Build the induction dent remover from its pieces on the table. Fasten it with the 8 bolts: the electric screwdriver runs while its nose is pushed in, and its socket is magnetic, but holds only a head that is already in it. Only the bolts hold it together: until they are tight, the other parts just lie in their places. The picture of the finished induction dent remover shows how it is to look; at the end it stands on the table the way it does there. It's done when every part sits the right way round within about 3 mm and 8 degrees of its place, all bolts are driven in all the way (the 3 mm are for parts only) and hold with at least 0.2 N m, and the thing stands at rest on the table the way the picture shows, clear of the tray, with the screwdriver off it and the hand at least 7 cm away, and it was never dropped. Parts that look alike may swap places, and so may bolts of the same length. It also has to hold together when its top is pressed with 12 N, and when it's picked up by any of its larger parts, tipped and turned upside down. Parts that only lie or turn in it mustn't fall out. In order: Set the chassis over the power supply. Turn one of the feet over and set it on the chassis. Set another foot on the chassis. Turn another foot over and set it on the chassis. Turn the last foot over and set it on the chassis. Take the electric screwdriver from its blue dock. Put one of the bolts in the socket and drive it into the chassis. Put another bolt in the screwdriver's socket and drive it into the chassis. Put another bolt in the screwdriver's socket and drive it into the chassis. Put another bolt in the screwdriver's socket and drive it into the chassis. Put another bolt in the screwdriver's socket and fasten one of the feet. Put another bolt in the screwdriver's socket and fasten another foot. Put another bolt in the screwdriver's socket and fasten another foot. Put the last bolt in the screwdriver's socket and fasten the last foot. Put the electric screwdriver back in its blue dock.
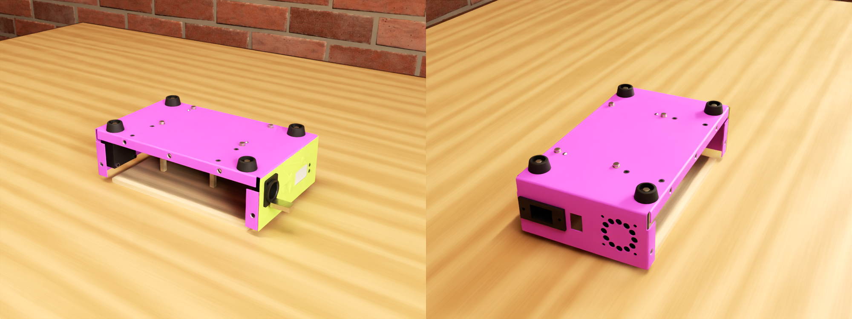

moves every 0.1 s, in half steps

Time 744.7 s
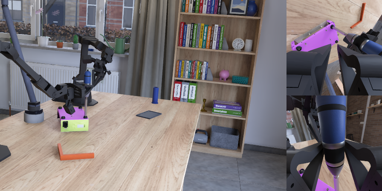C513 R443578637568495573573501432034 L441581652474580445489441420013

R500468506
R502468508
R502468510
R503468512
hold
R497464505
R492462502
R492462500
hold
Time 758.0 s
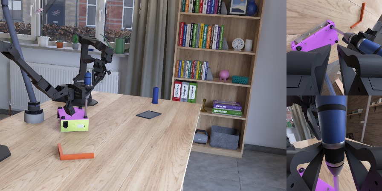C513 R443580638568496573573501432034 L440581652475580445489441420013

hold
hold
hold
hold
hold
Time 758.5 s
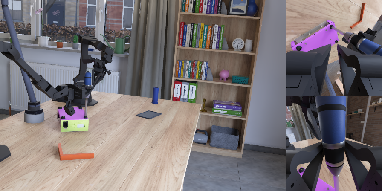C513 R443580638568496573573501432034 L440581652475580445489441420013

hold
hold
hold
hold
hold
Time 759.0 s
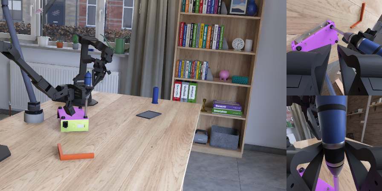C513 R443580638568496573573501432034 L440581652475580445489441420013

hold
hold
hold
hold
hold
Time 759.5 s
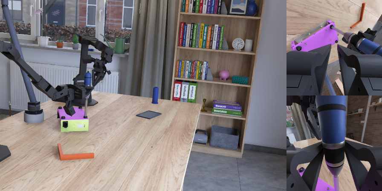C513 R443580638568496573573501432034 L440581652475580445489441420013

hold
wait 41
L500474498493500498512
R499506502499500502500 L498472500492502494500
R502500500500500500500 L497466505491508488520
R502490500504500499500 L496458509488514476500
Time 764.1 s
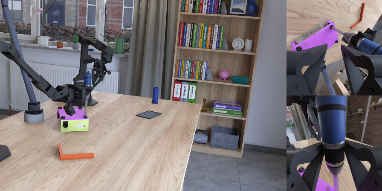C513 R443580638568497573573501432034 L441581652475580445487441420034

R502480501505500497500 L493448514485522465516
R502472501507500494500 L490436519484530451500
R502464501509500494500 L491428523481538441500
R501454504508500492500 L494418526481544431500
R500444506 L497412530480548427500
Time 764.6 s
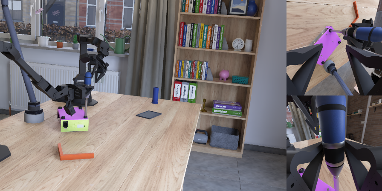C513 R443580638568495573573501432034 L440574656488582443454445431050

R500432508 L498408532481548422500
R500418508 L498406533481548422500
R498398507 L499406535483546422500
R497376505 L499406535485544423500
R498364509 L499410535486538429500
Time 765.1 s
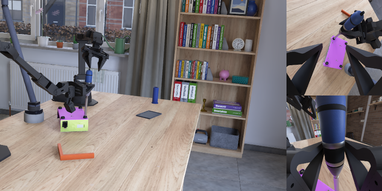C513 R444576639568498573573501432034 L441560661509577437413476457050

R499378519513498486500 L496418534488532437500
R503406538510496489500 L497430528490524451500
R507430562510492489500 L497442521491518463500
R512452588510490491500 L497456513492512477500
R516474607509488494500
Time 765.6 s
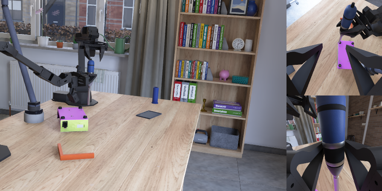C513 R445566646566495574575501433034 L441550666522570432404504473050

R514478612509488494500 L498476507494504493500
R510476607511488493500
R507474587511490493500
R504470565511492493500
R502464541
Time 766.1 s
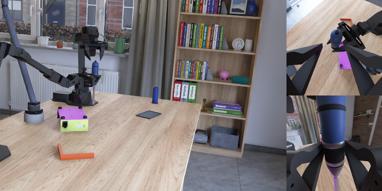C513 R448570664561494579579501439034 L441550666522570432403506475050

R501460522511498493500
R499456513
hold
hold
hold
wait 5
